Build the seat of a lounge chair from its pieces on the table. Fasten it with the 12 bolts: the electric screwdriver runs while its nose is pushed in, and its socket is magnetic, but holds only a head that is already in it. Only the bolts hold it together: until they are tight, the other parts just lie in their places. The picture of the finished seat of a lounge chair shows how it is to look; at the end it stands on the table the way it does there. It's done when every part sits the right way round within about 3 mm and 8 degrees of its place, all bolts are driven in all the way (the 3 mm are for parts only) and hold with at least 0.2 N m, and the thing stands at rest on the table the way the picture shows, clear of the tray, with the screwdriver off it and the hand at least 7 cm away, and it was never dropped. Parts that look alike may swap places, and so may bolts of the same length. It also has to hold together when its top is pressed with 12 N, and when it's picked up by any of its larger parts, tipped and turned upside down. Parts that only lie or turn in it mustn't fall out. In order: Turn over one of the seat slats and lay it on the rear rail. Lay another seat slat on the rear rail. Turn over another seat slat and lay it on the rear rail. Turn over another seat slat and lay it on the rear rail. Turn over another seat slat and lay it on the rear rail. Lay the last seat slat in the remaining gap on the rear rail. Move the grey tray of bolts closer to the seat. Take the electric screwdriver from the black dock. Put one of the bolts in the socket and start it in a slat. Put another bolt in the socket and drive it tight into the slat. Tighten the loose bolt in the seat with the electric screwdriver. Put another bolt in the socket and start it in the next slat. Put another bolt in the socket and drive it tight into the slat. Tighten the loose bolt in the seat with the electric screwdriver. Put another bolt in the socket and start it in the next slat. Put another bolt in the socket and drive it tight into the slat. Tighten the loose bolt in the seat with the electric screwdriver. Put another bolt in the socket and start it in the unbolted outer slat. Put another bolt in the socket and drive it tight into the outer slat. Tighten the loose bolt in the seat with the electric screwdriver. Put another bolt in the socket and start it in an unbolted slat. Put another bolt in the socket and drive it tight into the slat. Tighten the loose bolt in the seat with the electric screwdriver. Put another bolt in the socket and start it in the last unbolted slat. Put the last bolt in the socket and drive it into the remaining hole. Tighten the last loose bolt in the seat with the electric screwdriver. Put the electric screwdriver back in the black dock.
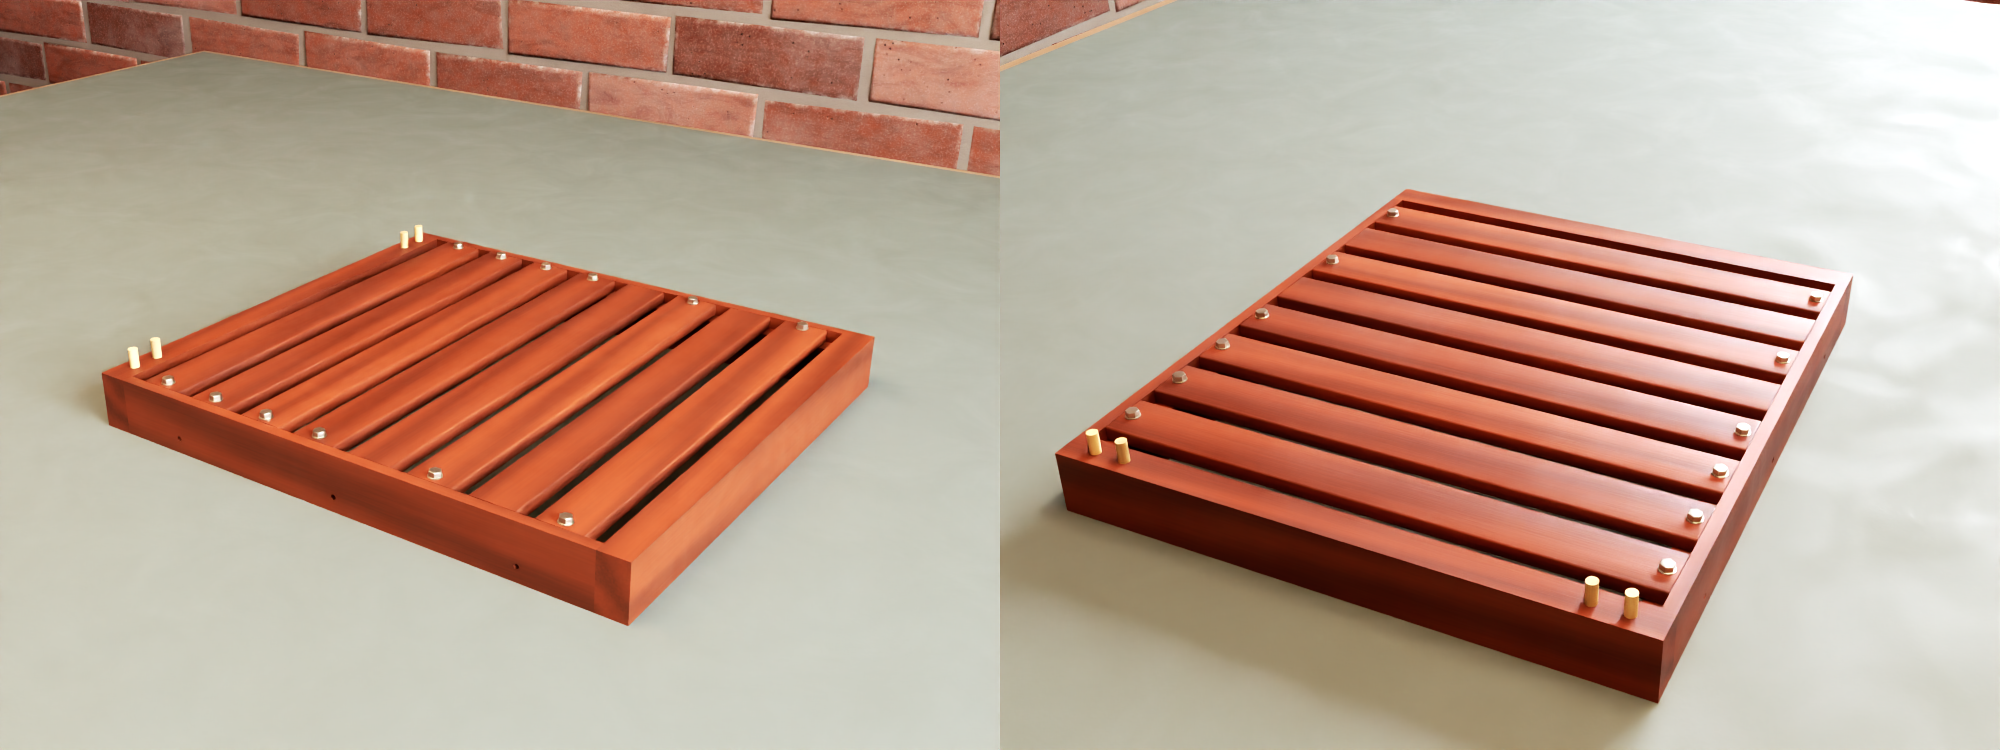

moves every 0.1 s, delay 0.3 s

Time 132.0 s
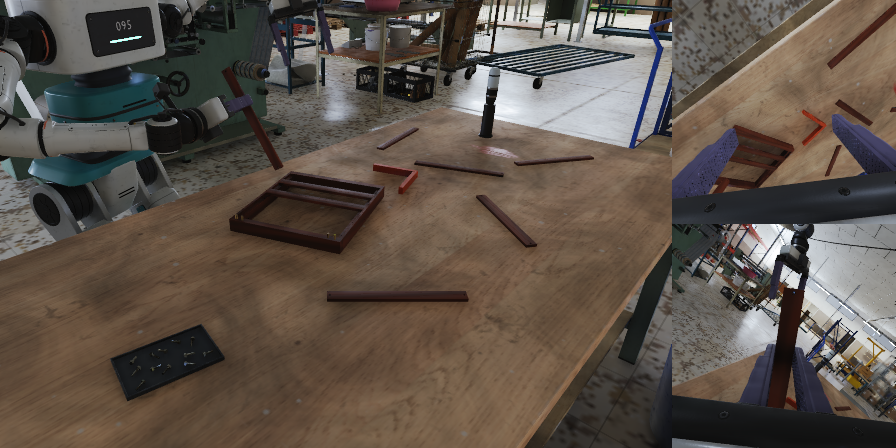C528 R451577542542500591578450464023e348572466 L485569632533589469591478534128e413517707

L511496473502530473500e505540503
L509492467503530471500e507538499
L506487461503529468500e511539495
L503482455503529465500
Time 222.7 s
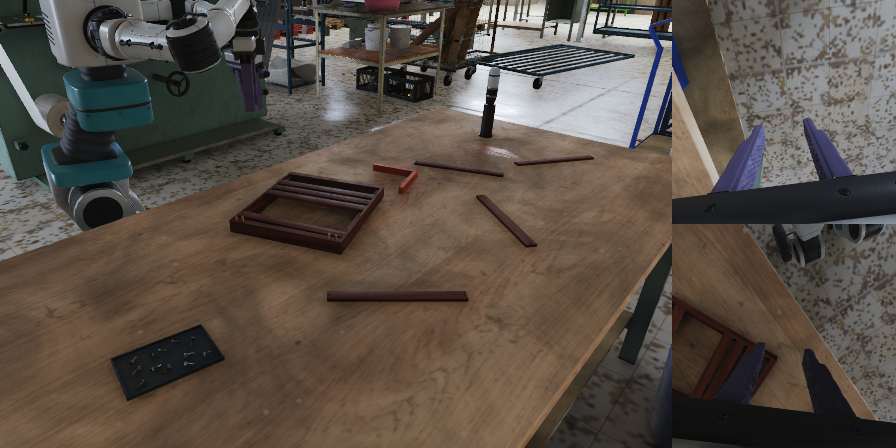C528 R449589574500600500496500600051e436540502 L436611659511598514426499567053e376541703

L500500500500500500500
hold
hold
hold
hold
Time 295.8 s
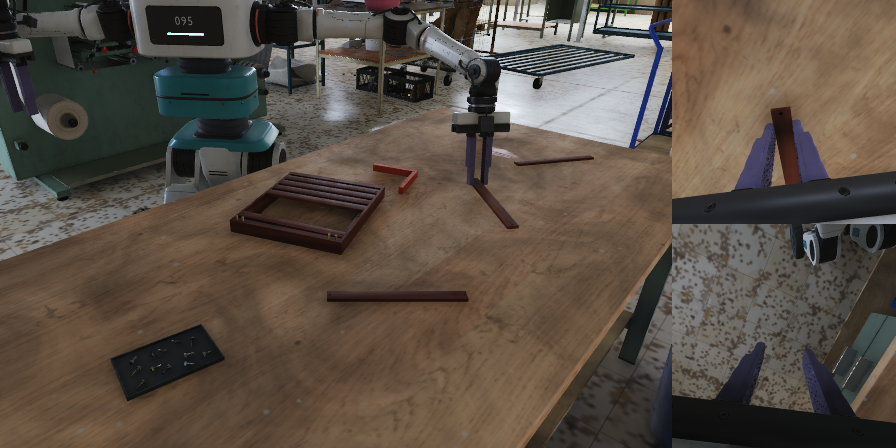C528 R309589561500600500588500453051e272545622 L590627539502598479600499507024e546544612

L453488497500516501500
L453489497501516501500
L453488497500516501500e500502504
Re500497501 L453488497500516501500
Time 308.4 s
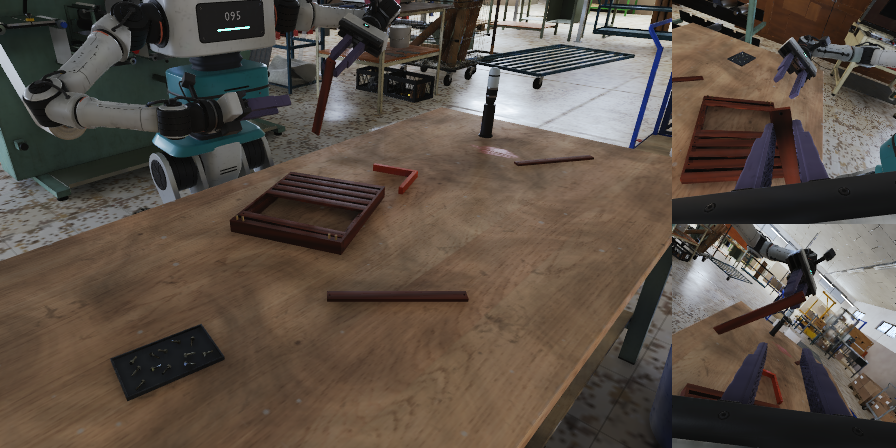C528 R472578542573506568560448440045e352572518 L499566576442547433419460542024e535550695

R507500507e505498498 L487502483472510483500e499520487
R503500503 L485502483477508486500
L484503483482505489500
R500500500 L486503484488503493500
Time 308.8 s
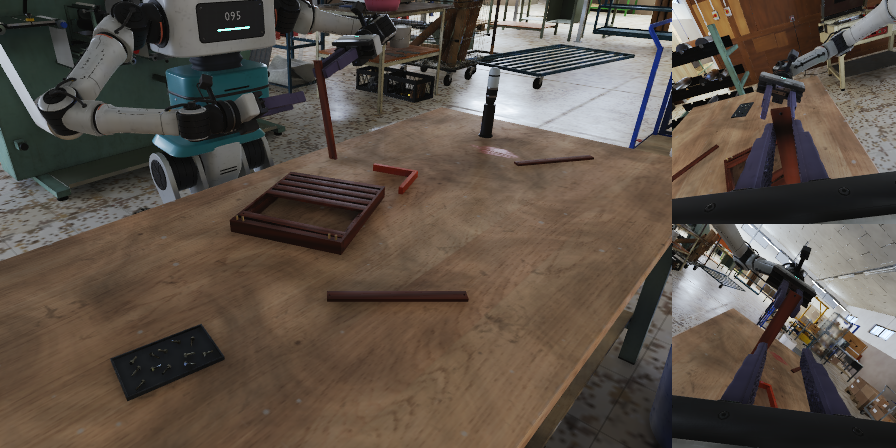C528 R481577548573500568559450436045e358576519 L493566569437528428429517569024e534560692

L487503486494502496500
L490504489
L494502493
L497501497
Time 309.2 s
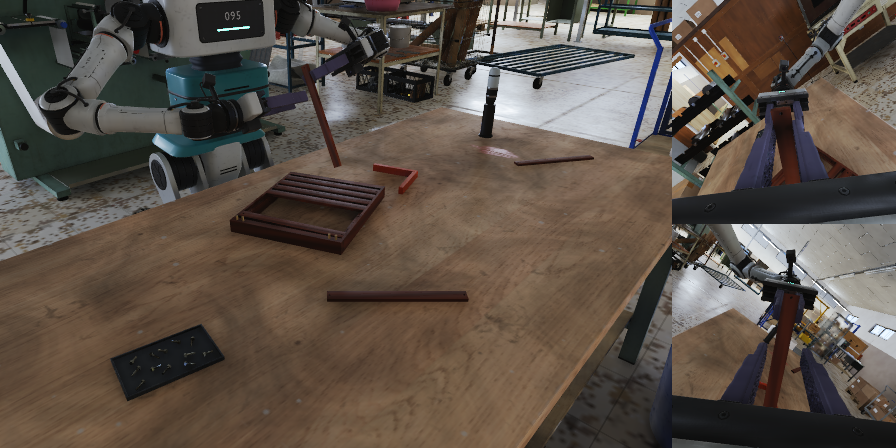C528 R482578549574500568559450436045e358575518 L486567561434519427441547565024e534567685

L499500499
hold
hold
hold
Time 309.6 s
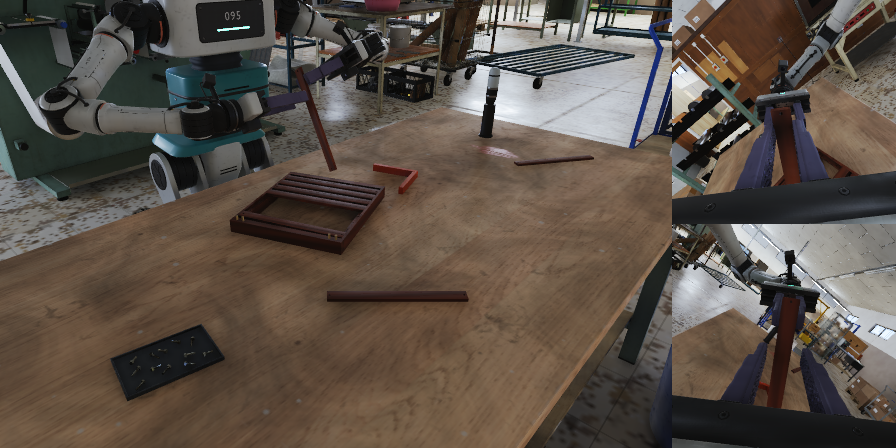C528 R482578549573500568559450436045e358575518 L483569558434519427442549565024e534569681

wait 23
R501500501
R503500503
R505500506
R508500509
R509500509
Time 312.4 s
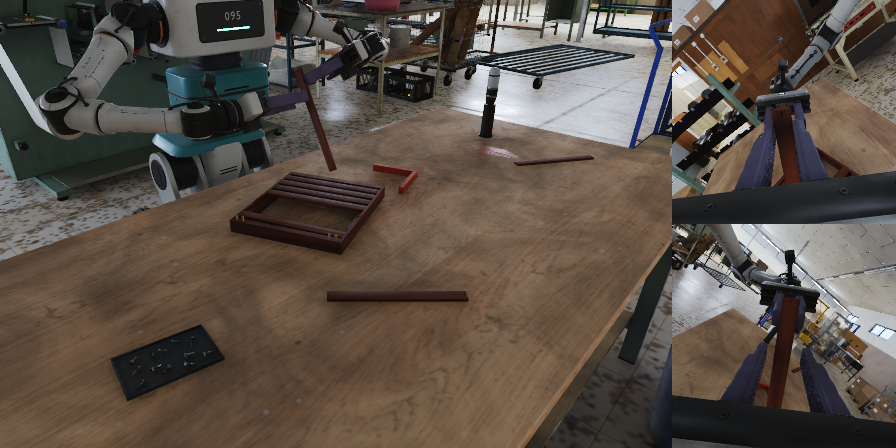C528 R482578549574500568559450436045e359575518 L483569558434519427442549565024e534569681

R507500507
R505500505
R504500504
hold
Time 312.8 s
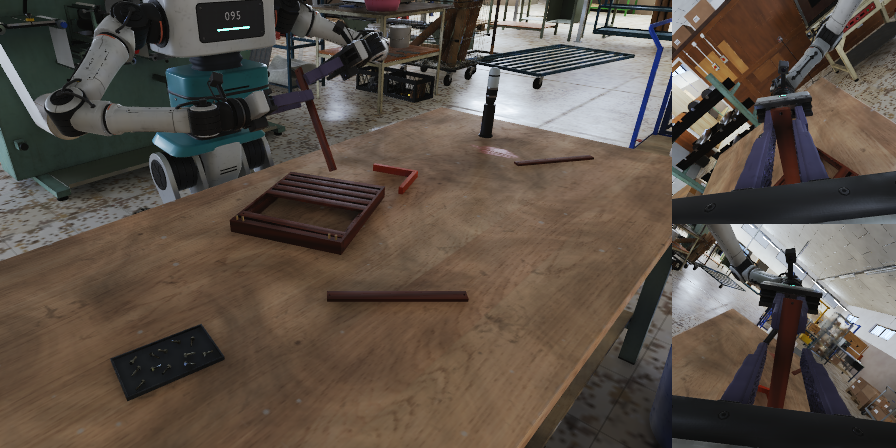C528 R486578553573500568559450436045e361576518 L483569558434519427442549565024e534569681

hold
R500500500500500500460
R500500500500500500460
R500500500500500500460
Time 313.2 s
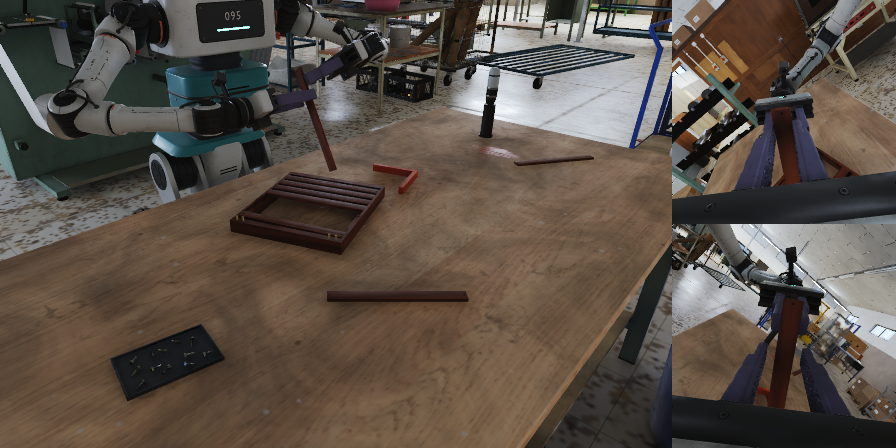C528 R487578554573500568559450436045e363577518 L483569558434519427442549565024e534569681

R500500500500500500460
R500500500500500500475
hold
hold
hold
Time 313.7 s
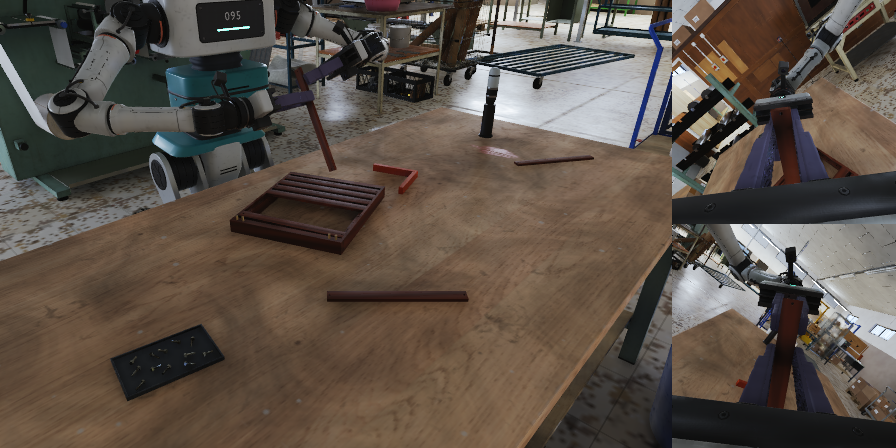C528 R487577554573500568559450436024e363577518 L483569558434519427442549565024e534569681

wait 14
L500500500500500500522
hold
hold
hold
hold
L500500500
hold
hold
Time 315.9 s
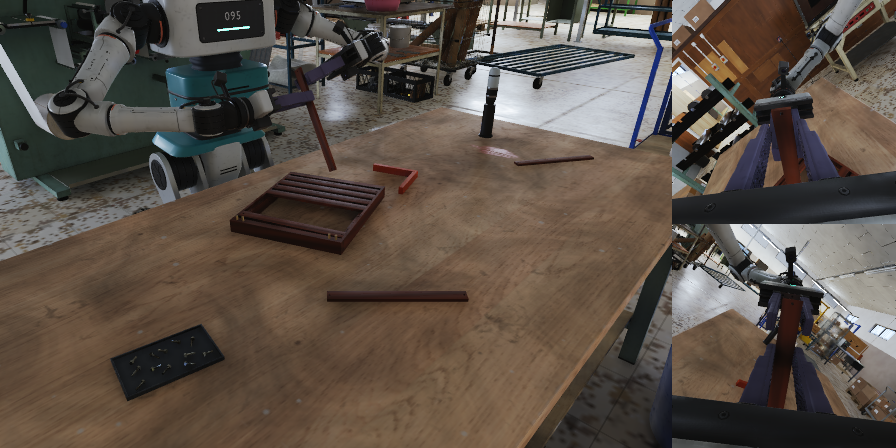C528 R487578554574500568559450436023e363577518 L483569558434519427442549565046e534569681

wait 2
L501500501
L505499506
L510497511
L514496517500500499500
L519497522500500498506
R498500498 L521499526502501494500
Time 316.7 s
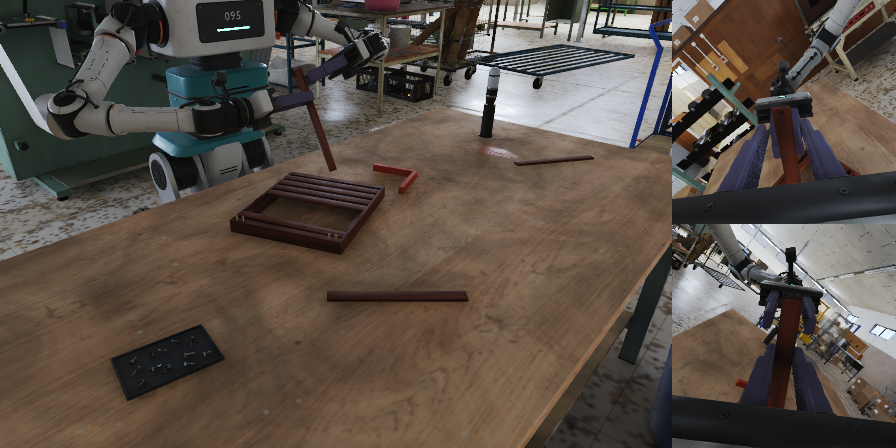C528 R487578554574500568559450436023e363577518 L485568559434519427442549565046e534569682

R495500496 L522502529504502490500
R492502492497500500500 L519506528505503486500
R490505490493499501500 L516510527507504482500
R490509488488499501500 L514513525508505479500
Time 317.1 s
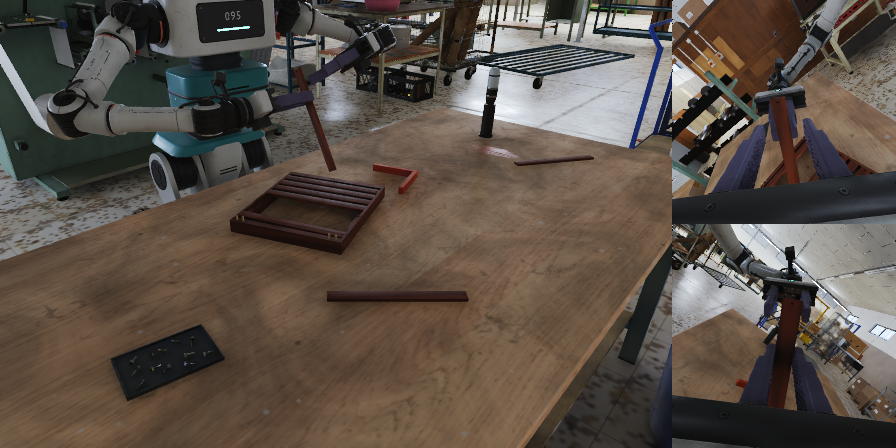C528 R486578554574500568559450436023e362577518 L493567570435525428446552566052e533564691

R491514487483498501500 L514515525509506478500
R494518488478496502500 L514515525509507478500
R496521490474495503500 L514514526510507478500
R498522491472494503500 L514514526510508478500
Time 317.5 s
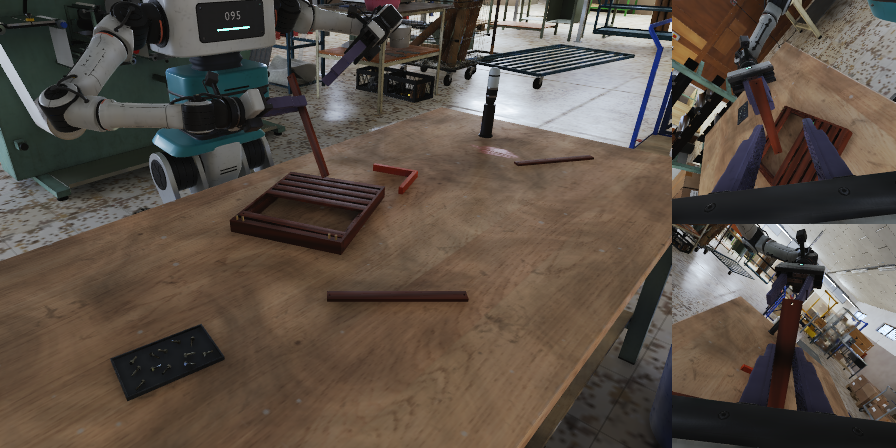C528 R483580550573508568560444442023e359574517 L499571580440546434462556574052e533556698

R498521491472493503500 L514514526511510479500
R498522490473491504500 L514514526512510480500
R498522489474490504500e515482492 L515513527512510480500
R497521489475489505500 L516512527512511480500e504493490
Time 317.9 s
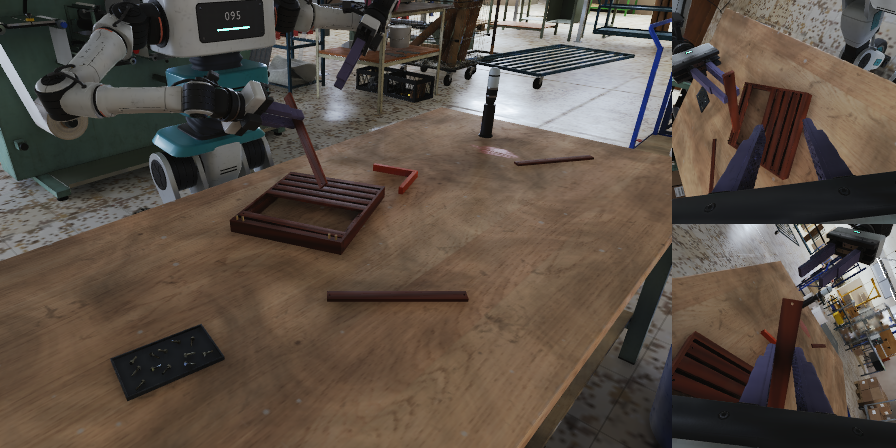C528 R481588545568534565565430470023e361567514 L505577591454572449489553584052e534551698

R497520489475488505500 L516511527513512481500
R497521489475486506500 L515511527514512483500
R497522489476485507500 L514511526514512484500
R497520489478484507500 L513508523512510486500
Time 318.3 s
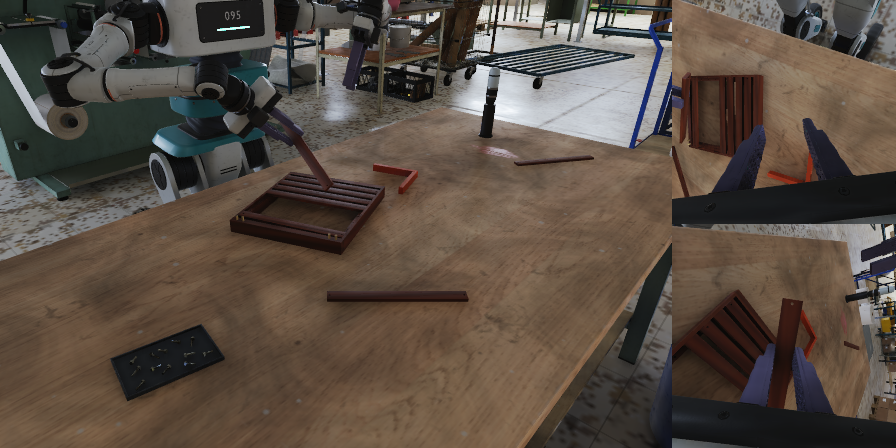C528 R480598540554565554570430514023e367559511 L513583605475593472521533592052e535549694

R495519489479483508500 L511506520511508488500e503495492
R495519489479483509500 L508505515508506492500
R496519488480482510500 L505503509505504495500e501494498
R496518488482481511500 L503502505503502498500
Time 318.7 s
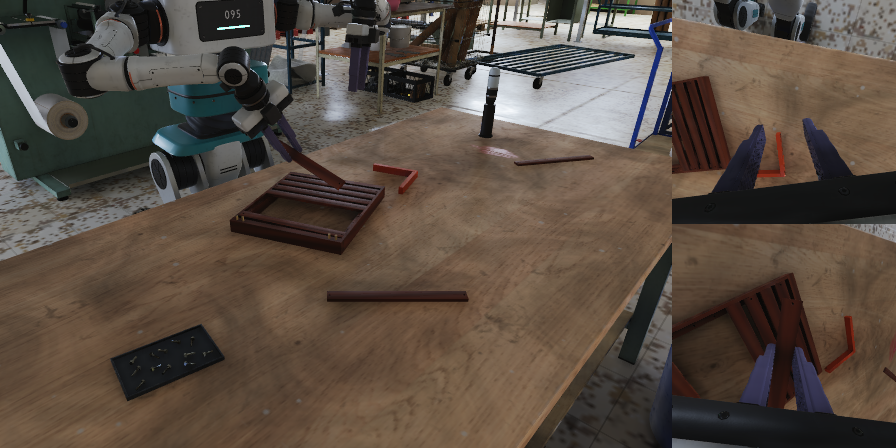C528 R478608535535586538568449553023e378554510 L519588616494600493540509591052e537548689

R496517488483481511500
R497518490485483510500
R497518492488486509500 L499500500500500500500
R497517493491489508500
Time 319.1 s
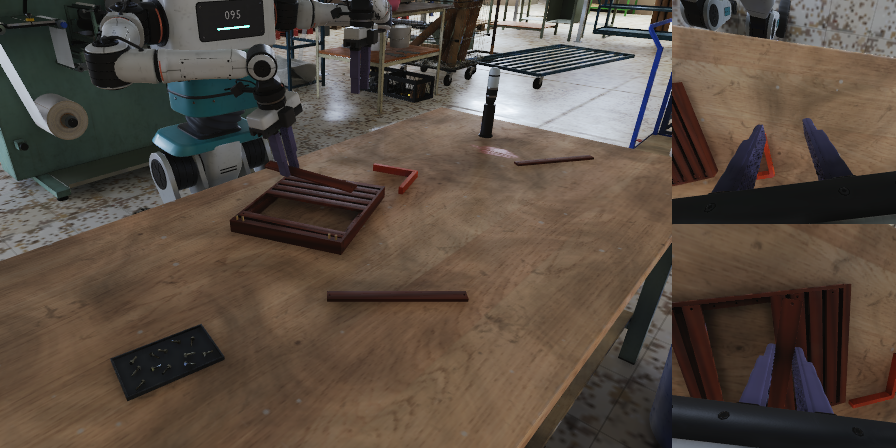C528 R476616530513598518554478581023e391550511 L521589619500600500546499589052e538546688

R498515495494493505500
R500512498497496502500
R500508500
R500504501
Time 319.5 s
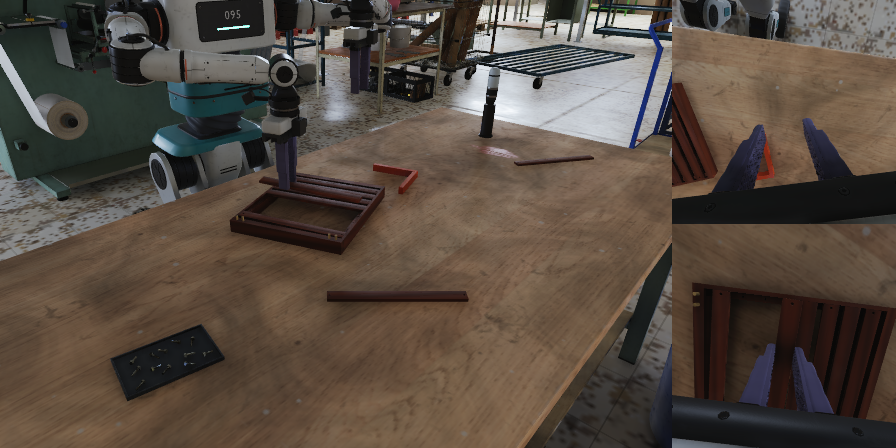C528 R475623527499600503540497592023e401549514 L521589619500600501546499589052e538546688

hold
R500500500
hold
hold
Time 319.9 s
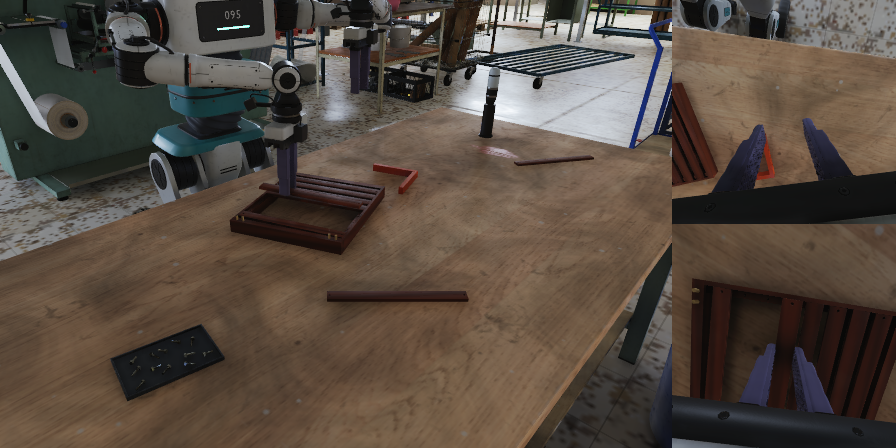C528 R475627526497600501536500593023e403550515 L521589619500600500546499589052e538546688

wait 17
R500501500
R499503500
R499506501
R498509501500501500500
R498510501
R499509500
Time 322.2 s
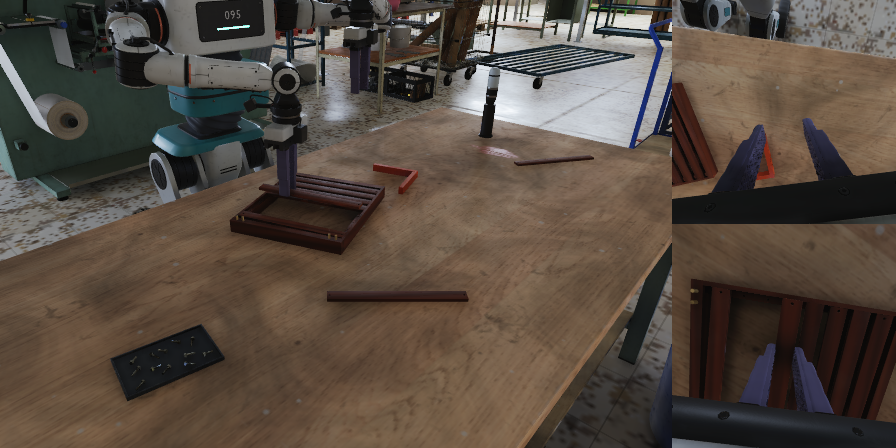C528 R475627526497600501536500593023e403550515 L521589619500600500546499589052e538546688

R500507499
R501504499
R502502499
R503501499
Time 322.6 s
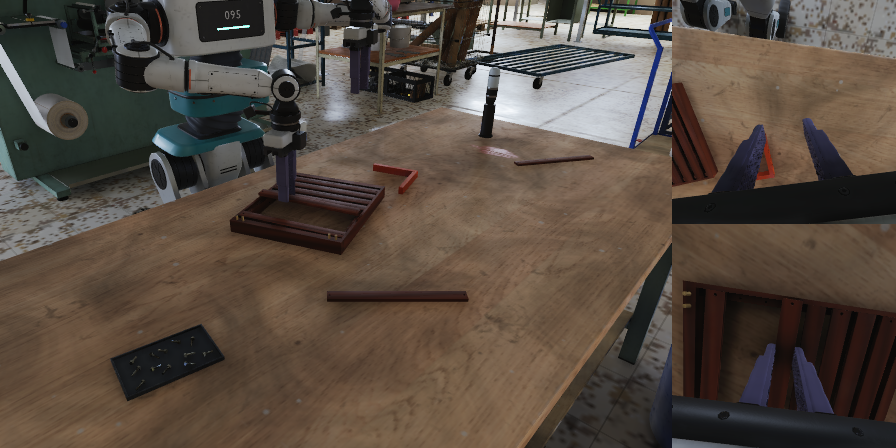C528 R474632526497600501537500593023e402552515 L521589619500600500546499589052e538546688

hold
R502500500
hold
hold
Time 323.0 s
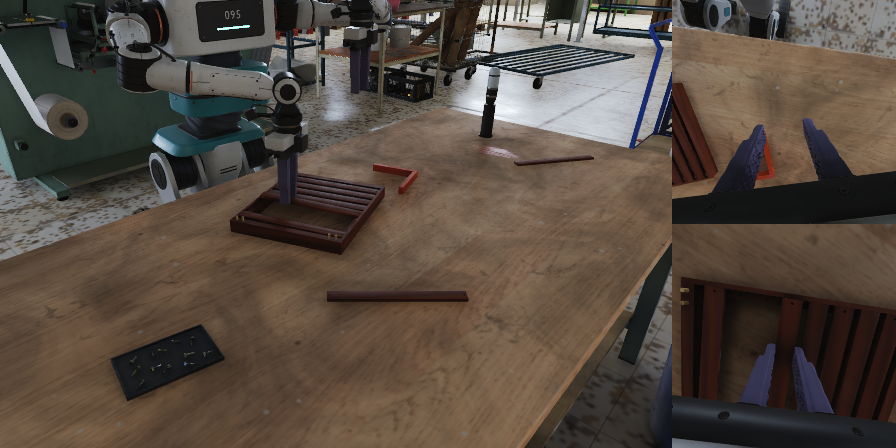C528 R475633526497600501537500593023e403553515 L521589619500600500546499589052e538546688

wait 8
R502500499500500500514
R502500499500500500505
hold
R501500500
hold
hold
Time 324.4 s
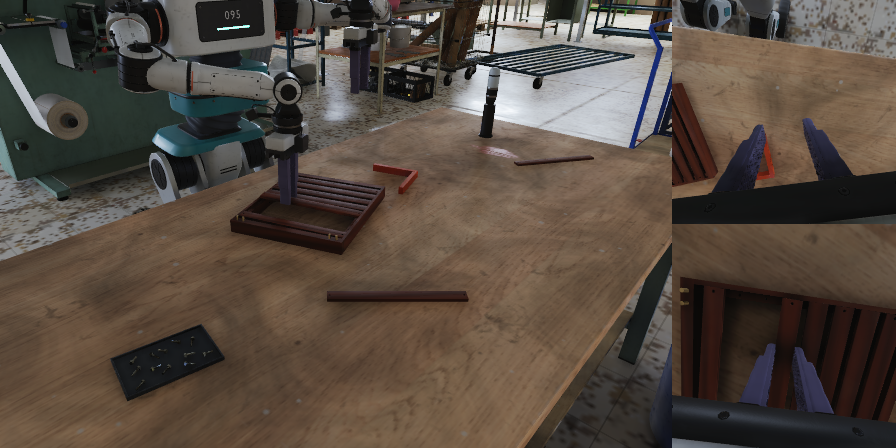C528 R475633526497600501537500593023e404553515 L521589619500600500546499589052e538546688

hold
R500498500
R500496500
R498492501
R495487502500500500523
R490479505
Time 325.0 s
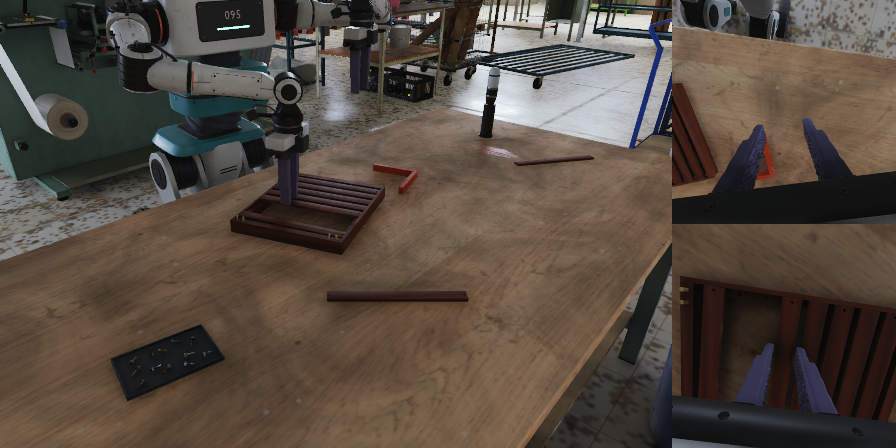C528 R476632526497600501537500593028e404553515 L521589619500600500546499589052e538546688

R483472507
R479469508
R478470509
R482475507
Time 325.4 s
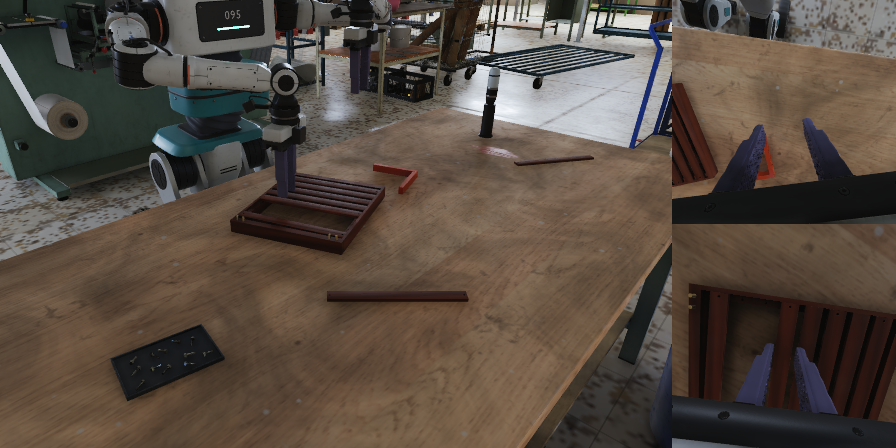C528 R473626527497600501537500593028e401550514 L521589619500600500546499589052e538546688

R487483505
R493491503
R498497501
hold
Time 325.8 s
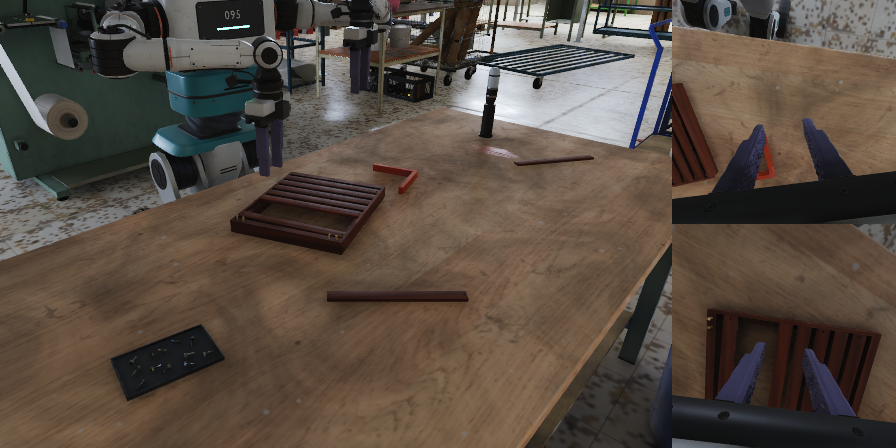C528 R465614530498600500537501593051e393544511 L521589619500600500546499589052e538546688

hold
hold
hold
hold
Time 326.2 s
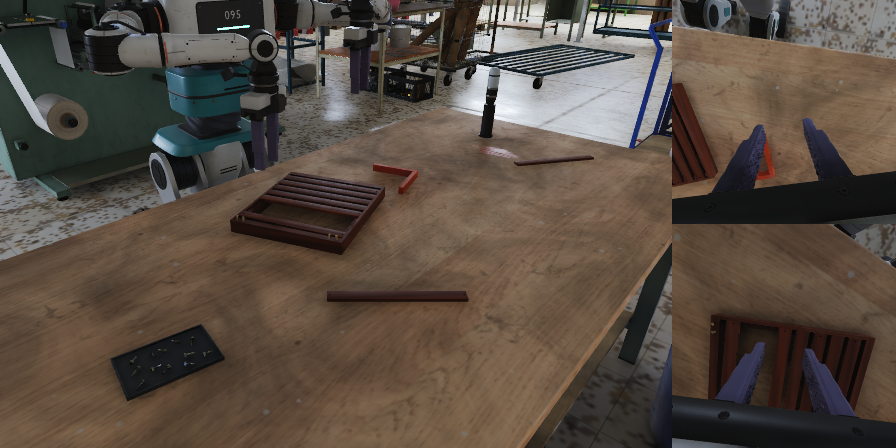C528 R463611531497600501537501593051e392543511 L521589619500600501546499589052e538546688

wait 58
B496500500
B485500500
B475500500
B474500500
B485500500
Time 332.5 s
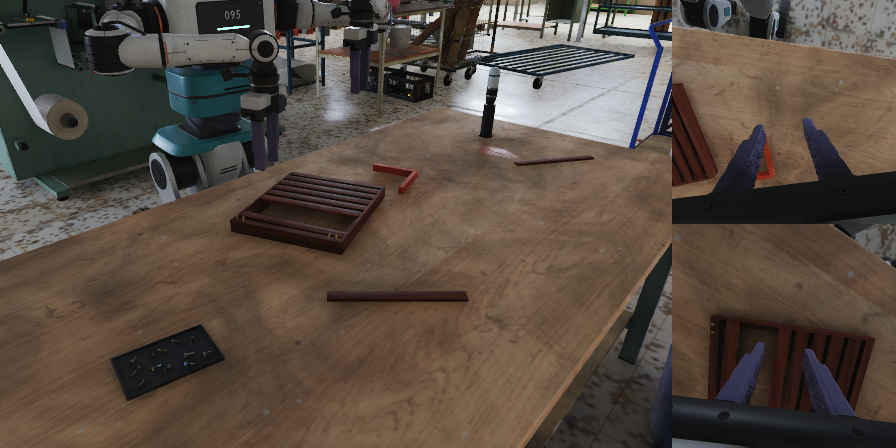C528 R463612531497600501537500593051e392543511 L520589619500600501546499589052e537546688

R500501498 L501501498 B496500497
R499502497501501501500 L502502495501501500500 B502500492
R494500497500502500500 L499500493500502500500 B502500485
R490500496500503500500 L497499491500503500500 B501500477
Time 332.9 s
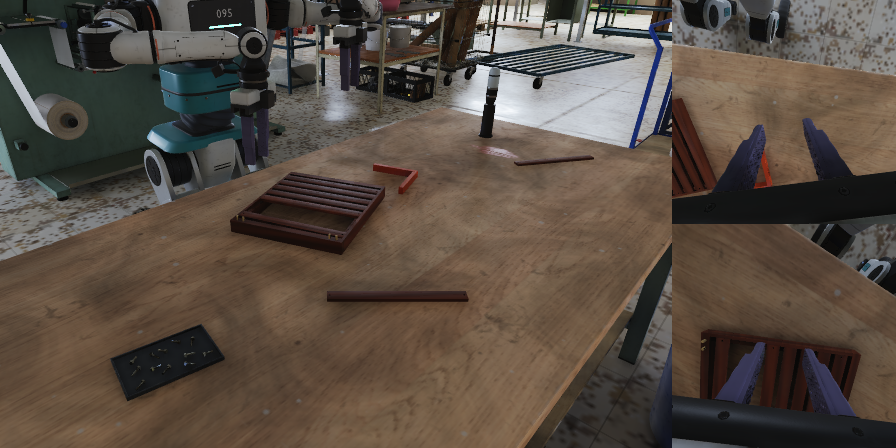C528 R456611539497600500537501593051e385543518 L513588627501600500546500589052e531546695

R488500495500503500500 L497500488500503500500 B500500470
R488500495500503500500 L498500487500503500500 B499500464
R489500496500503500500 L497500489500503500500 B499500458
R489500497500503500500 L496500490500503500500 B500500452
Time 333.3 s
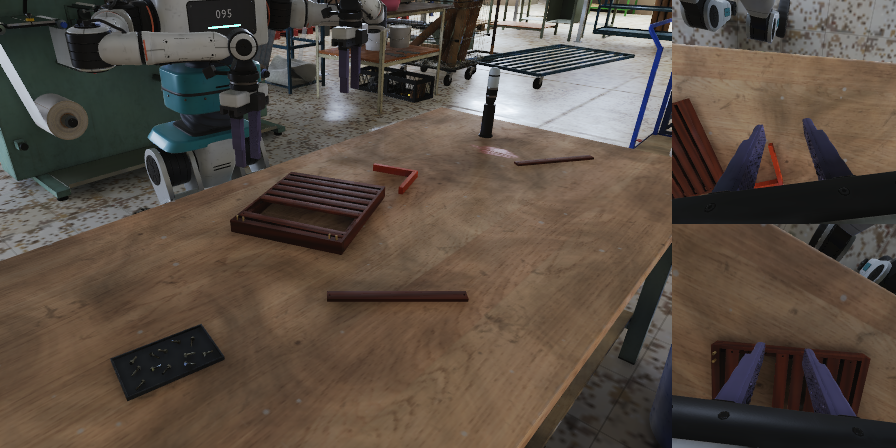C528 R451611536497600501542501591051e378543518 L513589621500600500550500586052e534546686

R489500497 L496500490500503500500 B500500447
R490500497501502500500 L496500491 B500500442
R490500499501503500500 L496500492500502499500 B500500436
R490500499500503500500 L495500492499503499500 B500500432
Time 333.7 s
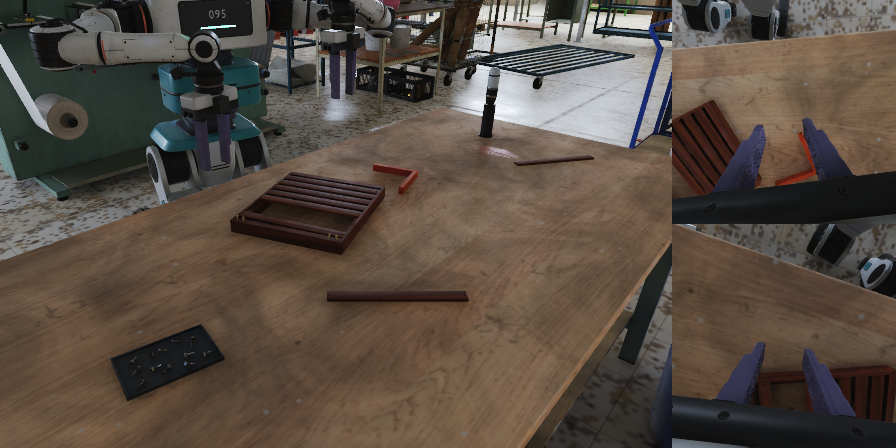C528 R430611529497600501558501581051e357543522 L507589601500600501566499576052e538547663

R491500499 L495500492 B500500428
R492500500500502501500 L496500494500502500500 B500500425
R493500501 L496500495 B500500422
R494500501500501500500 L496500496500501500500 B500500420
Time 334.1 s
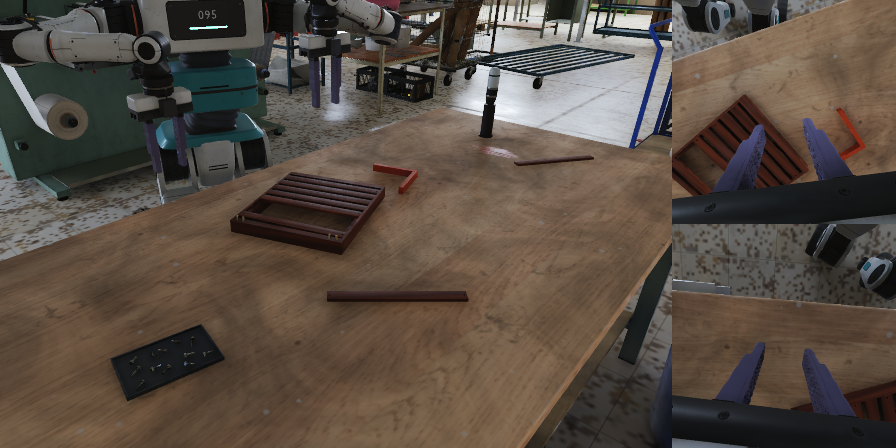C528 R403611525498600502575500566051e330543535 L495589578501600500581499558052e539547632

R495500501500501500500 L496499497500501500500 B500500418
R496500502500501500500 L497499498 B500500417
R497500502500501500500 L497500499499501500500 B500500417
B500500417
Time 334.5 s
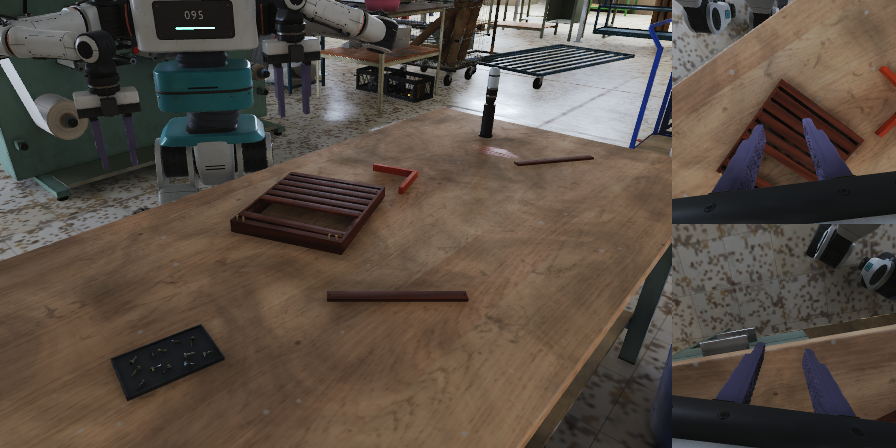C528 R373611530498600503590500544051e304543557 L475589556501600501593499536052e531548598

B500500417
B500500418
R501500499 L501500500 B500500420
R502500498 L503500500 B500500423
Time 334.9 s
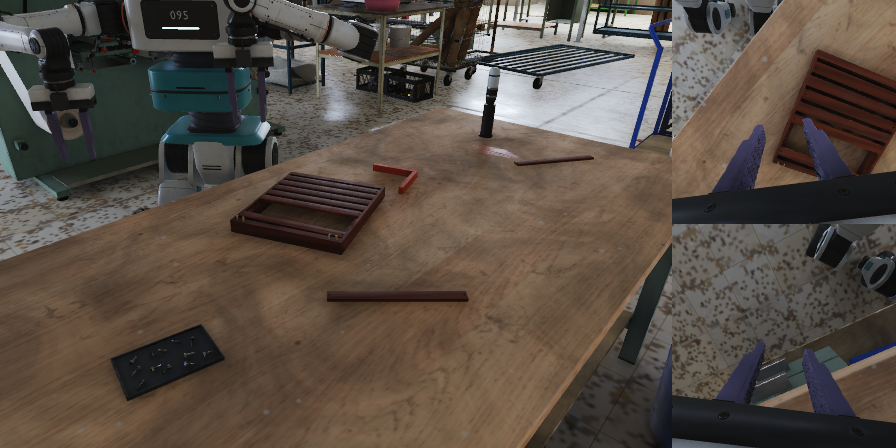C528 R344611542499600503598500519051e284543586 L449589541501600500600499510052e514548567

R503500497500499500500 L504500501500499500500 B500500426
R504500497500498500500 L505500501 B500500430
R504500496 L506500501500499500500 B500500434
R504500495500498500500 L507500501500498500500 B500500438
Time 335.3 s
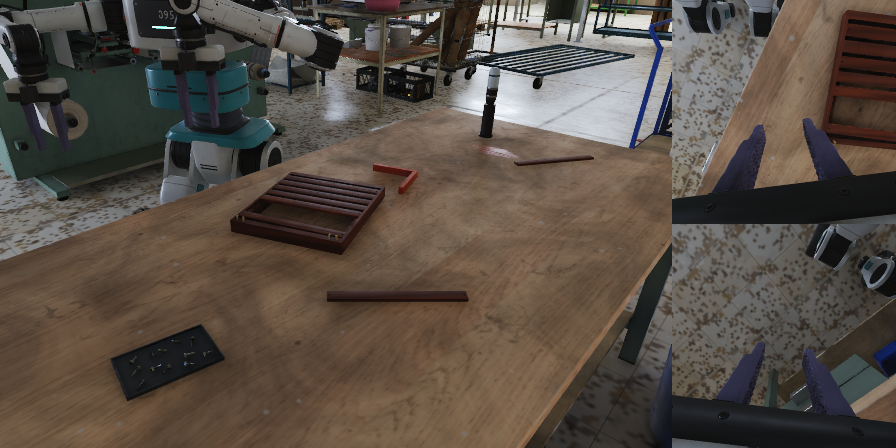C528 R321611559500600503600500494051e274543616 L424589533501600499599499485052e493548542

R505500494 L507500500500498500500 B500500442
R505500493500498500500 L507500500500498500500 B500500448
R505500492501498500500 L509500499500497500500 B500500454
R506500491501498500500 L510500499500497501500 B500500460
